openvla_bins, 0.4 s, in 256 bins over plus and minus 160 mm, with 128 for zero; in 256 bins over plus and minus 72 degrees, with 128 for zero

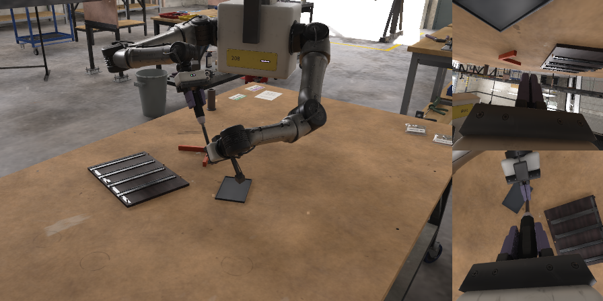R -96 -156 1361, 26 96 -9, -87 19 -45, 27. L -41 23 1331, -39 30 87, -87 20 -45, 2. Base. Camera 705, 2 -90 -43

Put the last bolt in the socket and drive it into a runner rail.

128 128 128 128 128 128 1 127 121 128 128 128 128 0 128 128 128
